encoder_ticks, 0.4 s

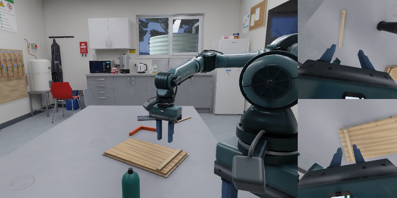R joints 89 19 -103 74 -87 77 -5, 537 -85 128, 0 0 -100, 86 -50 1, 34. L joints 115 68 -126 106 -84 76 74, 423 364 175, -1 0 -100, 64 -77 -1, 70. Torso joints 396. Base. Camera 552 589 404, 6 -98 -19, -100 -6 -1
3063,2264,875,2886,1058,2926,1987,34,3359,2822,613,3253,1089,2909,2888,70,396,0,0,2048

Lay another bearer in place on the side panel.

3057,2262,873,2882,1055,2920,1986,34,3210,2841,674,3122,1055,2848,2791,70,401,0,0,2048
